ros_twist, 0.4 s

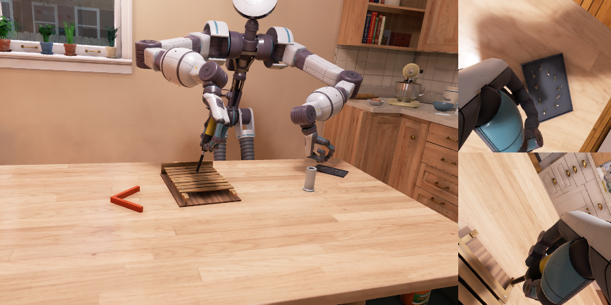R 877 -406 202, 1 -39 -92, 96 26 -9, 20, tips 22 39 153, 34 78 154, 9 80 154. L 707 220 88, 32 85 -40, 37 28 89, 0, tips 24 -49 133, 28 -65 135, 9 -56 78. Base. Camera 2050 -702 539, -91 30 -29, 29 96 8

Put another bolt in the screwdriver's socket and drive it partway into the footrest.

right_twist: {linear: {x: -0.010, y: 0.157, z: 0.081}, angular: {x: 0.19, y: 0.05, z: -0.19}}
right_gripper: {position: 0.005}
right_thumb: {thumb_x: 0.000, thumb_y: 0.000, thumb_z: 0.000}
right_index: {index_x: 0.000, index_y: 0.000, index_z: 0.000}
right_middle: {middle_x: 0.000, middle_y: 0.000, middle_z: 0.000}
left_twist: {linear: {x: 0.028, y: -0.024, z: 0.027}, angular: {x: 0.11, y: -0.67, z: 0.13}}
left_gripper: {position: 0.000}
left_thumb: {thumb_x: 0.000, thumb_y: 0.000, thumb_z: 0.000}
left_index: {index_x: 0.000, index_y: 0.000, index_z: 0.000}
left_middle: {middle_x: 0.000, middle_y: 0.000, middle_z: 0.000}
cmd_vel: {linear: {x: 0.000, y: 0.000}, angular: {z: 0.000}}
